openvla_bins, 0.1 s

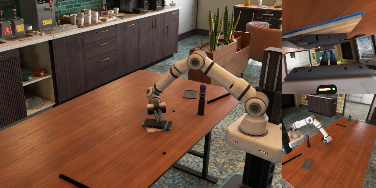R 107 157 1894, 15 72 -68, 99 -12 8, 6. Base. Camera 930, 0 -92 -39

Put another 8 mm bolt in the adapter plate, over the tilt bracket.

128 128 128 128 128 128 0 128 128 128
